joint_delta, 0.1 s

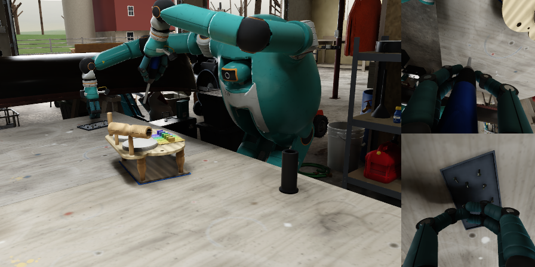R joints 70 84 -61 71 -85 75 98, 513 -537 31, 0 -1 -100, 7 100 -1, 0, tips 0 -6 129, 12 4 130, -12 4 130. L joints 107 43 -58 96 -79 77 90, 477 -70 252, -2 -49 -87, 97 19 -13, 17, tips 0 18 145, 12 -17 146, -12 -16 147. Torso joints 416. Base. Camera 1105 1008 383, -59 -76 -26, -79 62 -3

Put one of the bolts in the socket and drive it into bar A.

R500510515513528513410500t500502499i500499500m500499500 L501500500500500501500485t500475488i500528484m500520492 B500500500
